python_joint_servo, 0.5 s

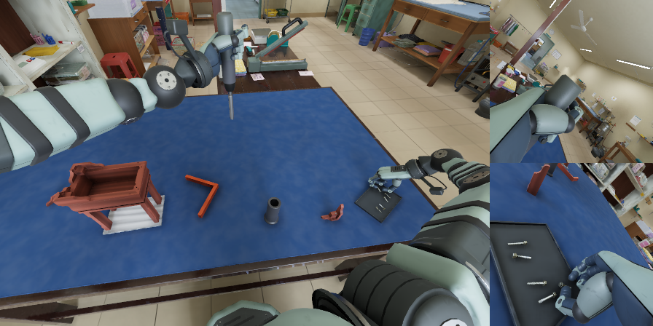R joints 130 79 -22 46 -39 -69 -78, 313 -637 765, -7 8 -99, 77 64 0, 5, tips 15 27 90, 15 53 92, 5 36 62, -8 34 55. L joints 132 3 51 79 -28 10 48, 529 -219 1233, -23 -97 11, -97 23 -7, 0, tips 30 -55 86, 16 -30 59, 4 -30 59, -8 -26 54. Torso joints 628. Base. Head -23 48. Camera 127 -34 1359, 62 -26 -75, -38 -92 0
right.servo_j([2.269, 1.373, -0.381, 0.798, -0.689, -1.204, -1.367])
right.gripper.move(0.005)
right.move_thumb(0.015, 0.027, 0.090)
right.move_index(0.015, 0.053, 0.092)
right.move_middle(0.005, 0.036, 0.062)
right.move_ring(-0.008, 0.034, 0.055)
left.servo_j([2.300, 0.046, 0.885, 1.371, -0.484, 0.180, 0.835])
left.gripper.move(0.000)
left.move_thumb(0.030, -0.055, 0.086)
left.move_index(0.016, -0.030, 0.059)
left.move_middle(0.004, -0.030, 0.059)
left.move_ring(-0.008, -0.026, 0.054)
torso.move(0.628)
base.move(0.000, 0.000, 0.000)
head.move(-0.394, 0.837)

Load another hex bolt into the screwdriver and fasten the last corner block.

right.servo_j([2.219, 1.383, -0.312, 0.796, -0.630, -1.209, -1.420])
right.gripper.move(0.003)
right.move_thumb(0.015, 0.029, 0.090)
right.move_index(0.015, 0.050, 0.091)
right.move_middle(0.005, 0.036, 0.063)
left.servo_j([2.301, 0.043, 0.885, 1.366, -0.481, 0.174, 0.837])
left.move_thumb(0.029, -0.059, 0.083)
left.move_index(0.018, -0.037, 0.045)
left.move_middle(0.005, -0.038, 0.045)
left.move_ring(-0.009, -0.037, 0.044)
head.move(-0.392, 0.837)
